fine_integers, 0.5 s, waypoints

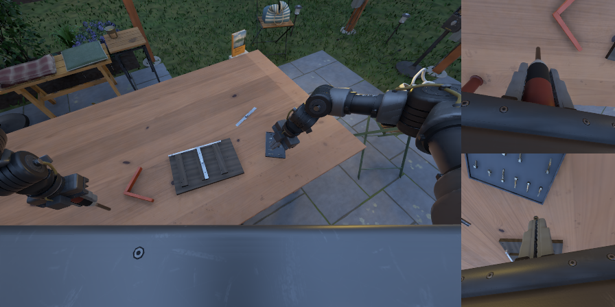R 534 -188 94, 5 30 -95, -89 -41 -18, 2. L 265 447 204, 0 0 -100, 34 -94 0, 32. Base. Head 0 60. Camera 117 0 751, 50 0 -87, 0 -100 0
53400,-18778,9362,-24212,15066,1618,167,26521,44720,20405,-30933,-5456,53,3183,0,0,0,-15,10476

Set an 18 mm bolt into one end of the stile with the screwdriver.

51091,-15251,11249,-24788,7540,973,0,32873,34946,19099,-30933,-5444,52,1040,-6,0,-1,5,10464
